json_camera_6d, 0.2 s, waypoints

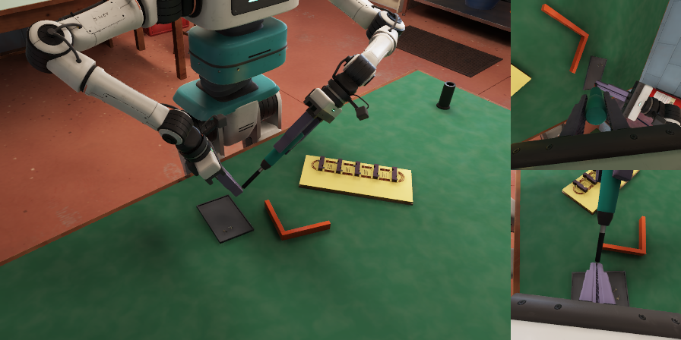R -50 50 1174, 48 56 68, 33 60 -73, 2. L 69 -56 1140, -68 69 25, -40 -6 -92, 35. Base. Camera 854, 1 -78 -63
{"right": {"position": [-0.050, 0.050, 1.174], "rotation": [0.812, -0.575, -0.102, 0.334, 0.601, -0.726], "gripper": 0.002}, "left": {"position": [0.069, -0.056, 1.140], "rotation": [0.616, 0.723, -0.312, -0.396, -0.058, -0.917], "gripper": 0.035}, "base": [0.000, 0.000, 0.000]}

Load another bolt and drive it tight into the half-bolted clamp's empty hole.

{"right": {"position": [-0.048, 0.048, 1.173], "rotation": [0.815, -0.569, -0.108, 0.325, 0.603, -0.728], "gripper": 0.003}, "left": {"position": [0.065, -0.054, 1.141], "rotation": [0.616, 0.724, -0.312, -0.403, -0.051, -0.914], "gripper": 0.024}, "base": [0.000, 0.000, 0.000]}
